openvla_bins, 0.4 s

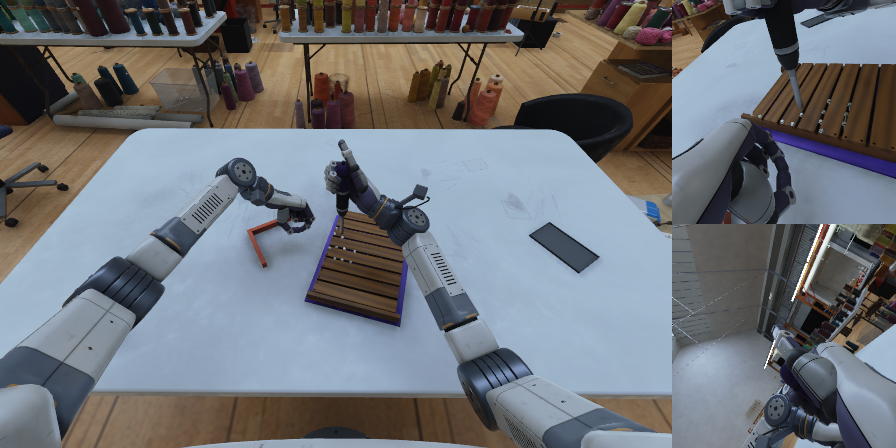R -36 -99 588, -94 -3 -33, -13 -87 47, 0, tips 67 96 78, 21 37 78, 5 37 76, -12 35 72, -29 45 71. L -95 23 762, 17 84 51, -87 37 -31, 0, tips 18 -41 106, 20 -52 107, 7 -45 62, -10 -43 56, -22 -42 51. Base. Head 0 49. Camera 648, 0 -65 -76

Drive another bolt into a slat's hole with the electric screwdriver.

129 127 129 128 128 128 0 128 128 128 128 128 128 128 128 128 128 128 128 128 128 128 128 128 128 128 128 128 0 128 128 128 128 128 128 128 128 128 128 128 128 128 128 128 128 128 128 128 128
